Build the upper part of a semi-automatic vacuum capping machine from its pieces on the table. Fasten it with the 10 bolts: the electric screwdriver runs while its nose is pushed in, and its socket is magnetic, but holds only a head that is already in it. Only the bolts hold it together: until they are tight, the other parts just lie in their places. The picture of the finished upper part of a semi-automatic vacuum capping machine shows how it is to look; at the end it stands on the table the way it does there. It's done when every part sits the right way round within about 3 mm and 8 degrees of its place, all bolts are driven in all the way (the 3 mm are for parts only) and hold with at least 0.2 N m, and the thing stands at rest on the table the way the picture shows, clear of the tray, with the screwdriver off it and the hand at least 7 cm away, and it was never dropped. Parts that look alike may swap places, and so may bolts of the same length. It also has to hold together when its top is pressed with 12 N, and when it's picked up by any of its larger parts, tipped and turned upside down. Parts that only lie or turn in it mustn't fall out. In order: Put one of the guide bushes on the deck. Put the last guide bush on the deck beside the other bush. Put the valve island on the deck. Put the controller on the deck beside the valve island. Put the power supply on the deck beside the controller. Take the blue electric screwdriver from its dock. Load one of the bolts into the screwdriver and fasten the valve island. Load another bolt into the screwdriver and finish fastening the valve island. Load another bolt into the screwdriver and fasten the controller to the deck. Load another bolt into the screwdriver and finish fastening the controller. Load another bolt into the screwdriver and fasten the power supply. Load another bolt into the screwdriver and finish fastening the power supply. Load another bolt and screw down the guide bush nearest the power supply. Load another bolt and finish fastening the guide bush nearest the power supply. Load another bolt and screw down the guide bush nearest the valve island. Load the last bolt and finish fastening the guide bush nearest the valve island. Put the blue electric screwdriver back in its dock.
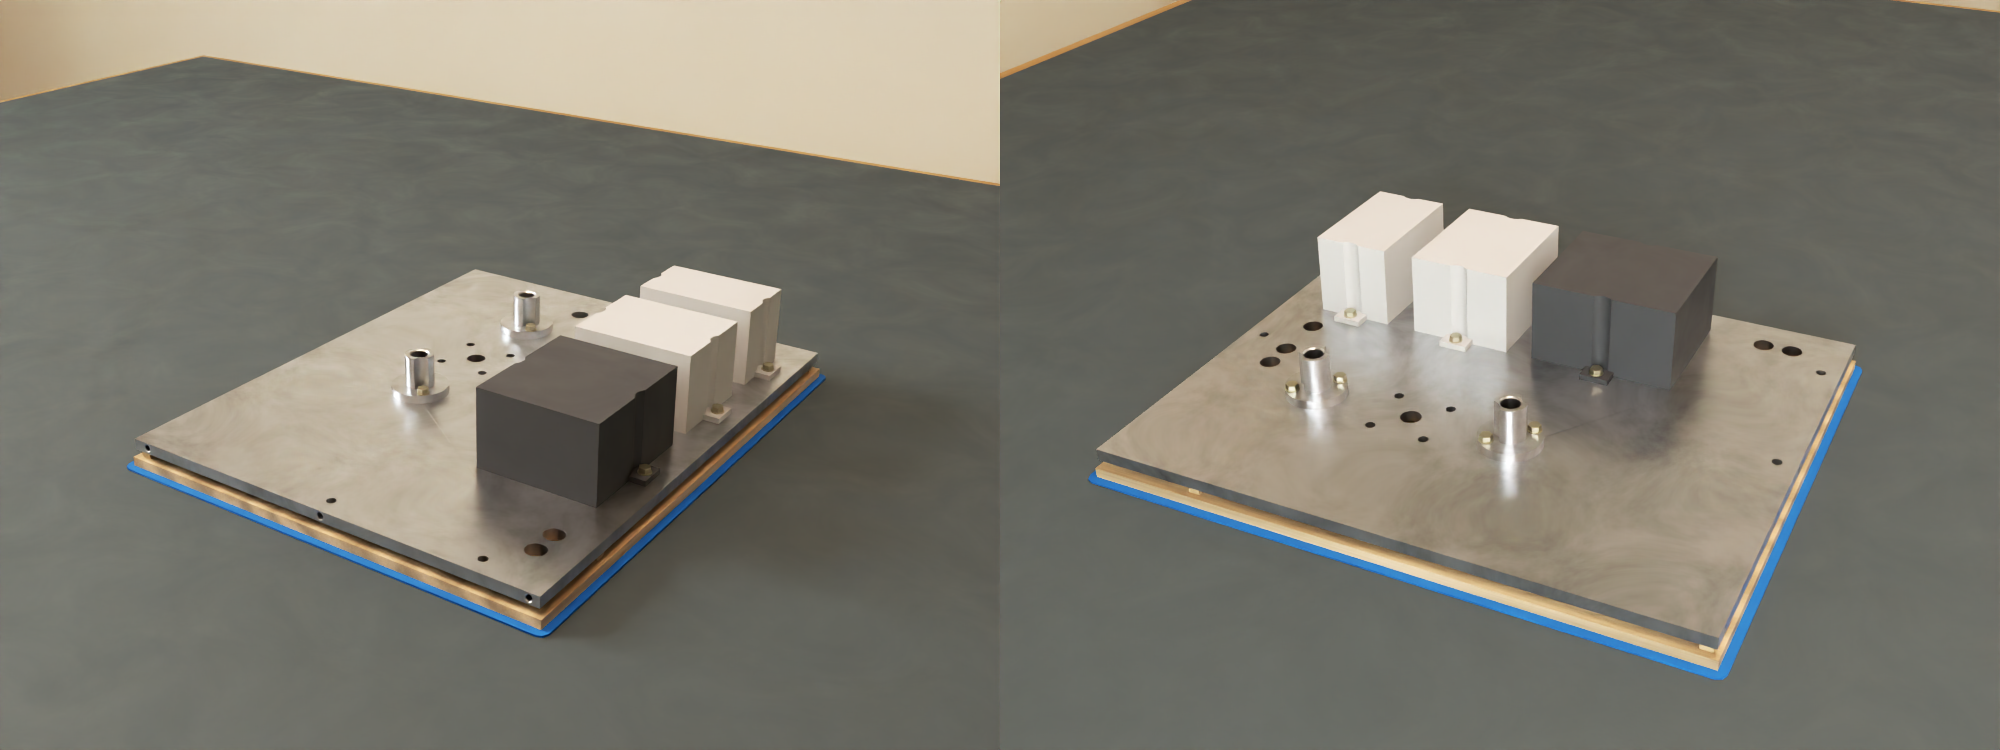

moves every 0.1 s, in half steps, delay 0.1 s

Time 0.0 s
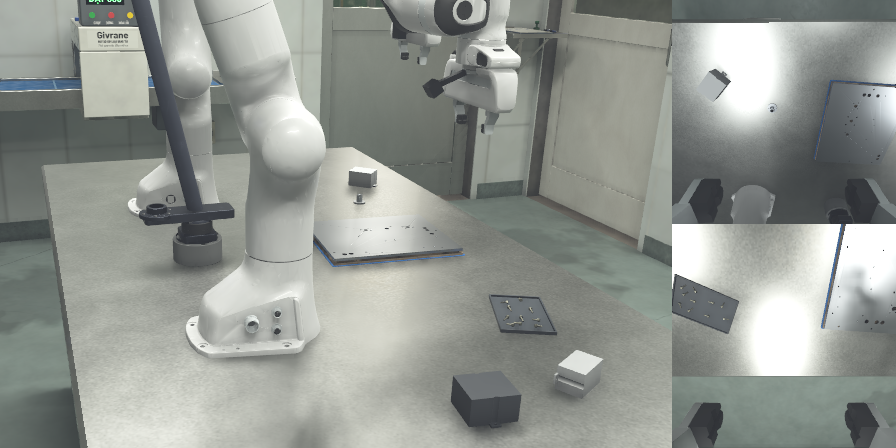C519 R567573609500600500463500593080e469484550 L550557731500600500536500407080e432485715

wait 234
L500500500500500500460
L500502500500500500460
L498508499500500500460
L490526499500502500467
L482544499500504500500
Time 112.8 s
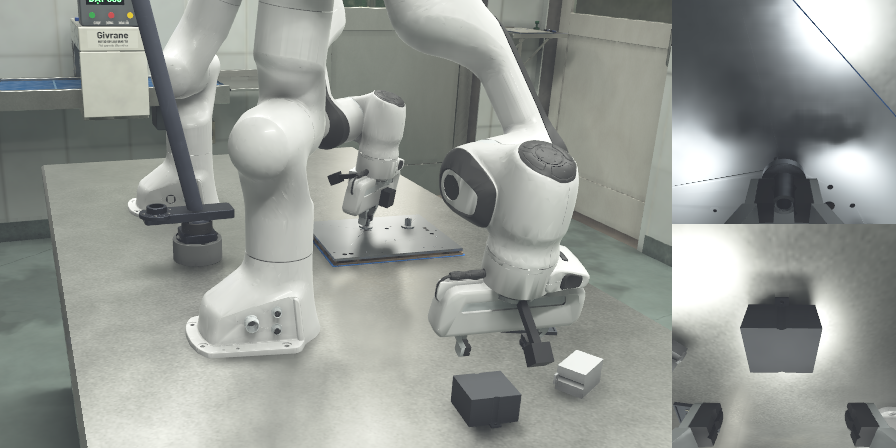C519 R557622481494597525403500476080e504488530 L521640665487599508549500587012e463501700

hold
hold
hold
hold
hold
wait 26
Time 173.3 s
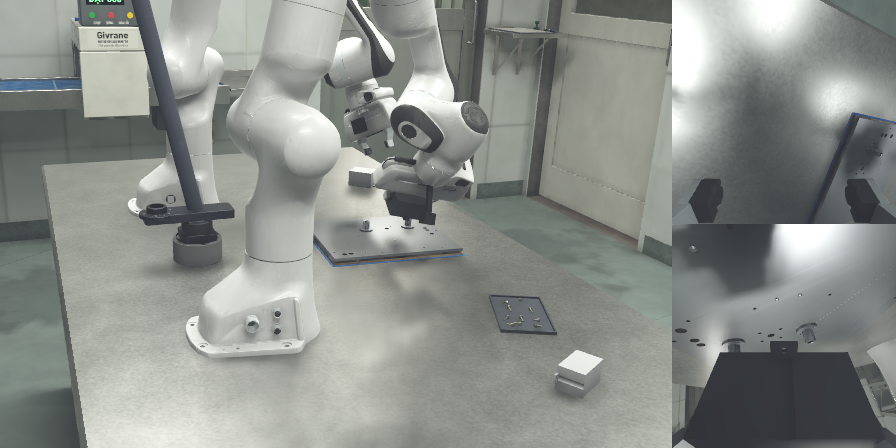C519 R540622647466577554406480471073e508492570 L532617746528592473557461428080e447490715

R452538470466496467500 L475526590516452538500e542522483
R452538470467496470500 L475528589519454535500
R458536474472496473500 L477528581521458529500
R469536483479498479500 L483530562519468520500
R480532490487498486500 L489528540513480512500
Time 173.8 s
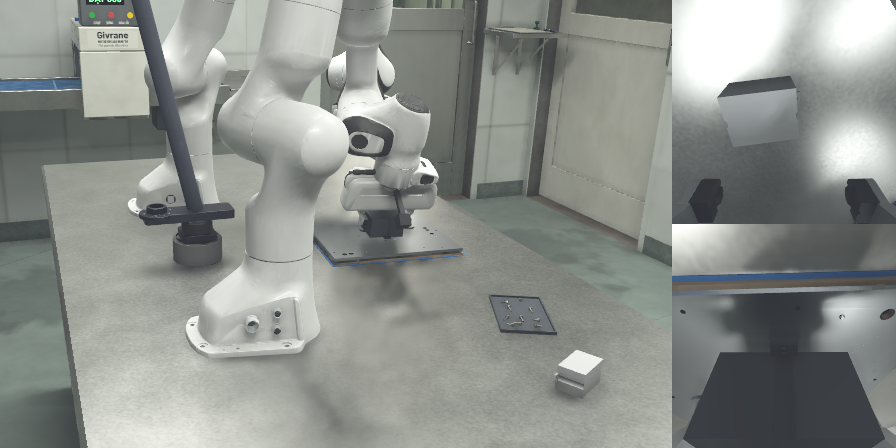C519 R528632639488595529404497471073e501492576 L525625769504600496590494457080e459496711

R489528495493498494500 L495520519507490506500
R496520499 L498512506
R500512500
R500506500
hold
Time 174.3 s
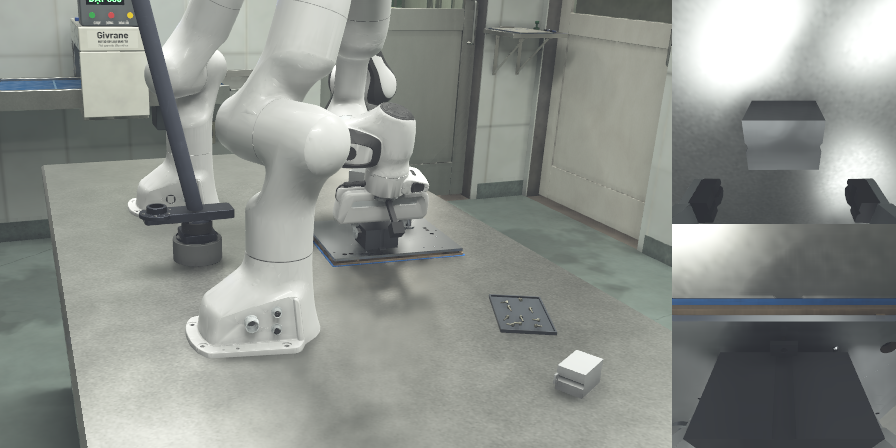C519 R526638639492597525404500470073e504495581 L524629773500600500593500463080e465501709

hold
L500500500
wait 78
R501500498 L500502500
R501502498 L500504500
L500512500
R500502500 L500524500
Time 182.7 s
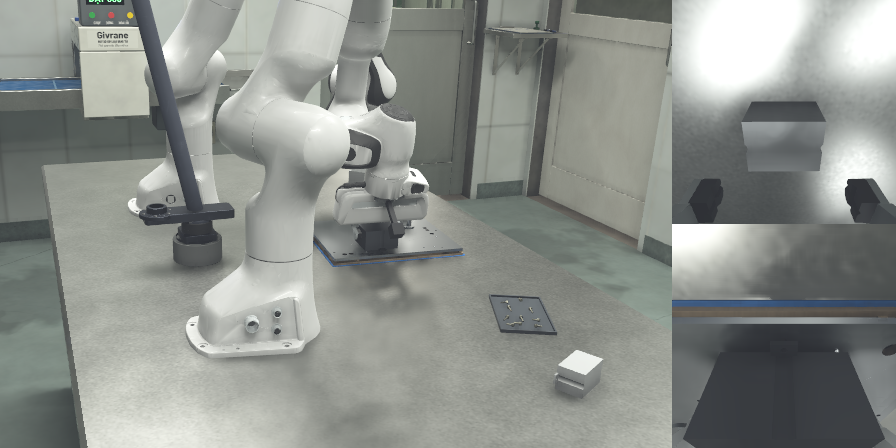C519 R526639638492596525404500470073e505496582 L524629773501600500593500463080e465501709

R500502500 L500538500
R501502498 L499544502
R501502498 L500544500
L500540500
L500532500
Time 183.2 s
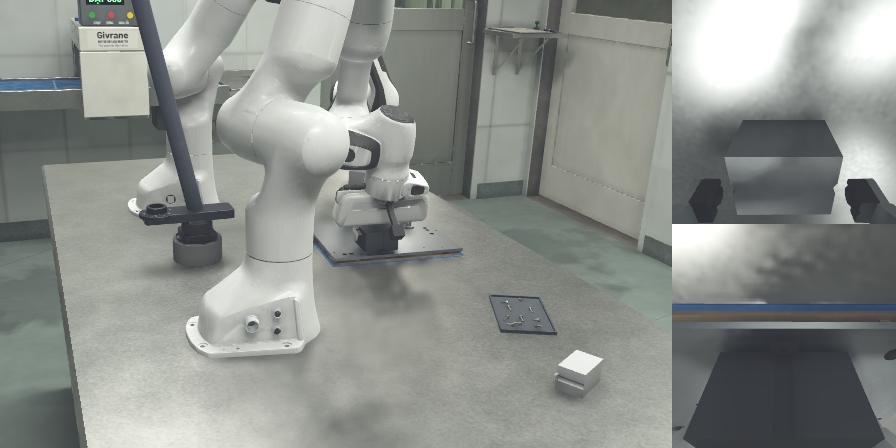C519 R526640638492596525404500470073e506496582 L524640773500600500593500463080e471506710

R500500500 L500524500
L500516500
L500508500
R500500500
hold
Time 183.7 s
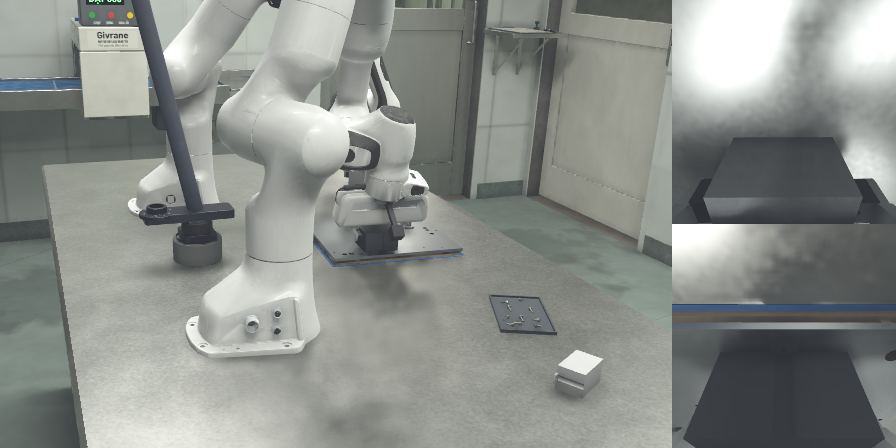C519 R526640638492596525404500470073e506497582 L524644773501600500593500463080e475510711

L500500500500500500460
L500500500500500500460
R500502500 L500500500500500500460
L500500500500500500460
L500500500500500500490
L500500500500500500490
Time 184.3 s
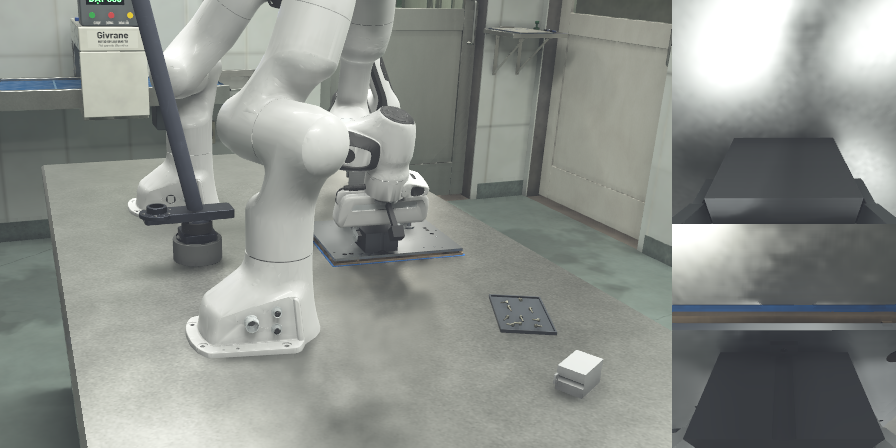C519 R526640638492596525404500470073e507497582 L524644773501600500593500463066e475510711

L500500500500500500490
hold
hold
hold
hold
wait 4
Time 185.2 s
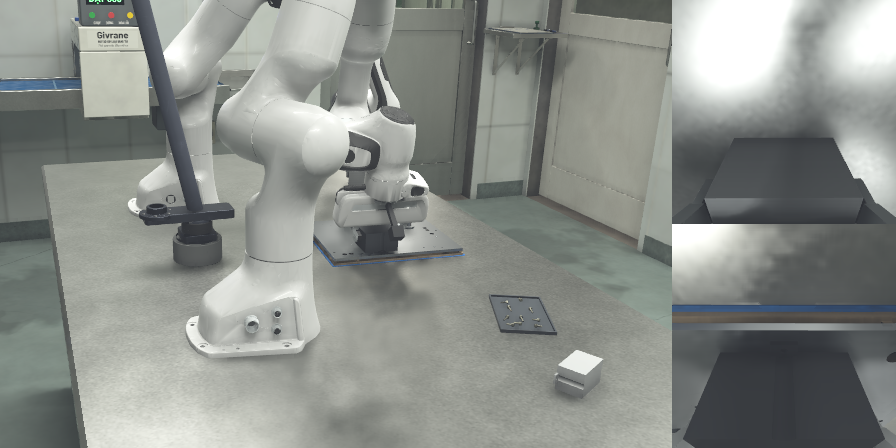C519 R526640638492596525404500470073e507497582 L524644773501600500593500463066e475510711

hold
hold
hold
hold
hold
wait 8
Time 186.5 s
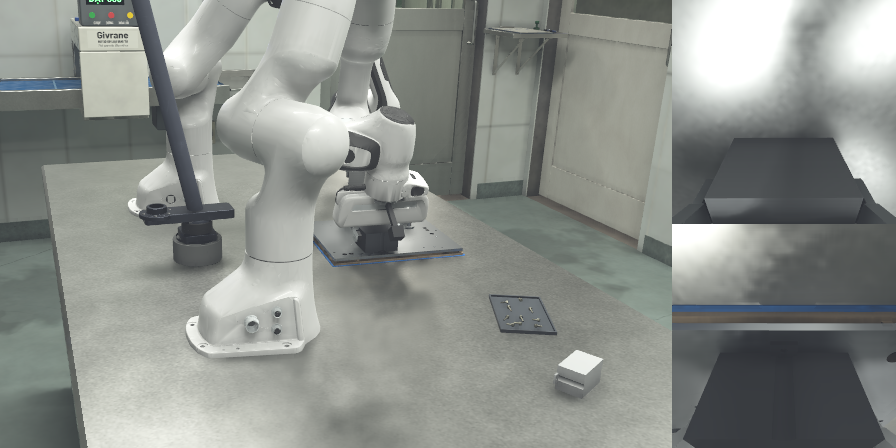C519 R526640638492596525404500470073e507497582 L524644773501600500593500463066e475510711

hold
hold
hold
hold
hold
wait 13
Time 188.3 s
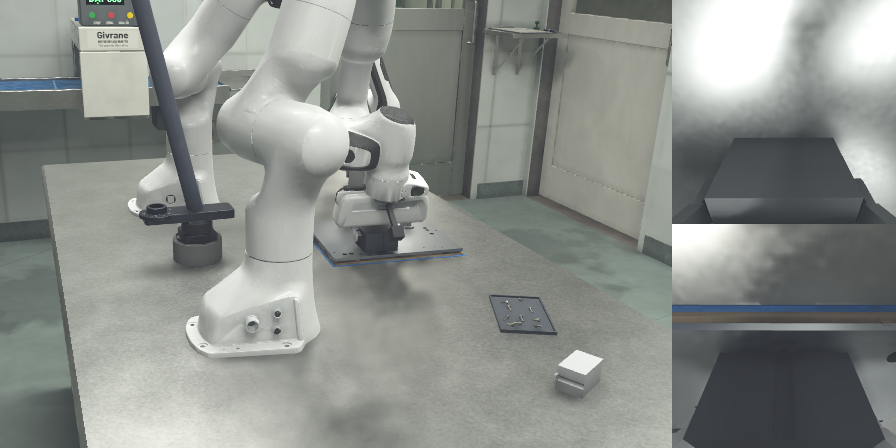C519 R526640638492596525404500470073e507497582 L524644773501600500593500463066e475510711

hold
hold
hold
hold
hold
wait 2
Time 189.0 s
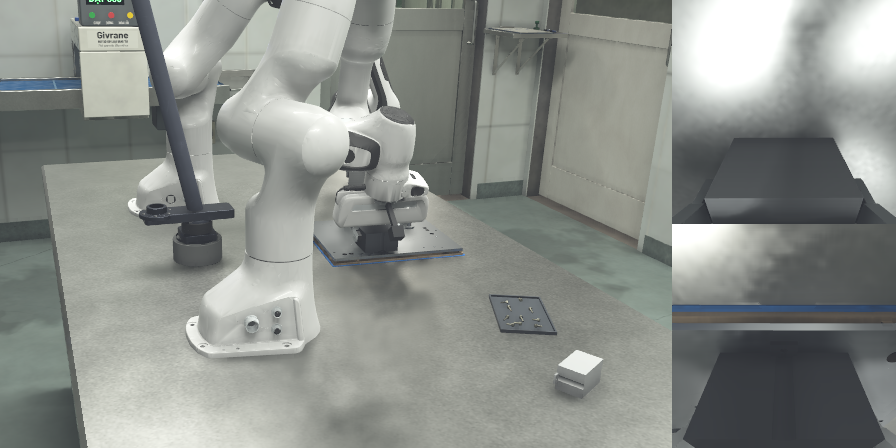C519 R526640638492596525404500470073e507497582 L524644773501600500593500463066e475510711

hold
hold
hold
hold
hold
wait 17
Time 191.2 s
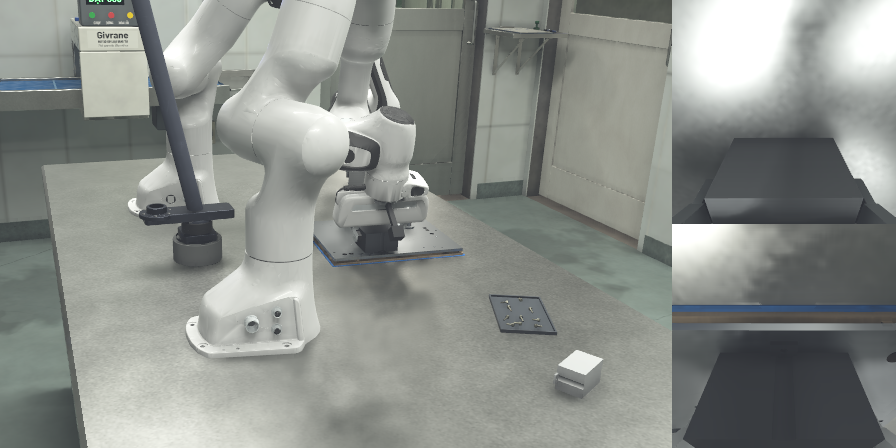C519 R526640638492597525404500470073e507497582 L524644773501600500593500463066e475510711

hold
hold
hold
hold
hold
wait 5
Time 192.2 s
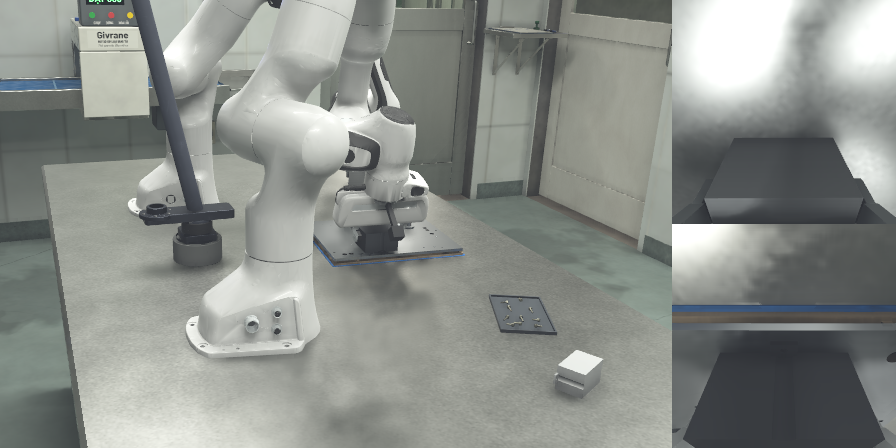C519 R526640638492596525404500470073e507497582 L524644773501600500593500463066e475510711

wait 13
R500502500500500500514
hold
hold
hold
hold
